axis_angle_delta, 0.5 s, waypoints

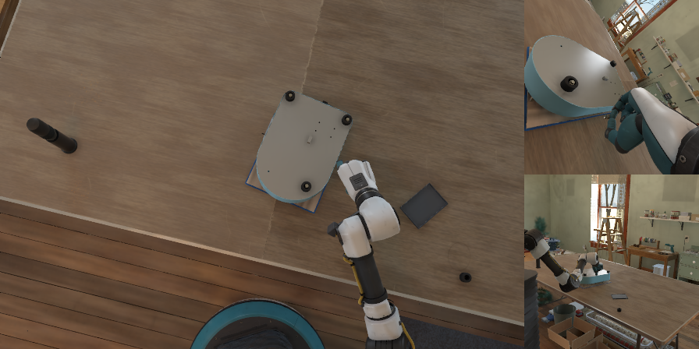R 559 -416 108, 20 -16 -97, 97 13 18, 0, tips 18 41 106, 19 54 107, 7 45 63, -10 43 56, -22 41 51. Base. Camera 412 -138 1259, 18 -6 -98, -29 -96 0

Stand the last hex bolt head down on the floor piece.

position: 7.5 7.4 1.5; rotation: -0.71 -0.31 0.63 34.6; thumb: 0.2 1.5 -1.0; index: 0.3 -1.4 -1.1; middle: 0.0 0.0 0.1; ring: 0.0 0.0 0.0; little: 0.0 0.0 0.0
base: 0.0 0.0 0.0
